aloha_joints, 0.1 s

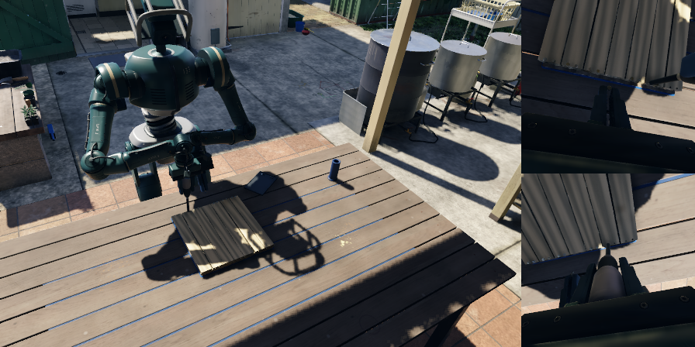R joints 55 28 -72 113 60 -101 80, 371 -75 138, 1 0 -100, -6 -100 0, 34. L joints 22 19 -73 121 -2 -99 70, 333 18 79, 52 -4 -85, -7 -100 0, 6. Torso joints 441. Base. Camera 1442 -494 1104, -64 46 -61, 54 84 6
[0.392, 0.329, -1.267, 2.114, -0.041, -1.722, 1.219, 0.06, 0.952, 0.490, -1.252, 1.967, 1.056, -1.768, 1.400, 0.31, 0.441, 0.000, 0.000, 0.000]

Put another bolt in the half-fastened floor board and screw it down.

[0.393, 0.328, -1.266, 2.113, -0.040, -1.723, 1.219, 0.00, 0.950, 0.492, -1.251, 1.966, 1.057, -1.765, 1.398, 0.22, 0.440, 0.000, 0.000, 0.000]
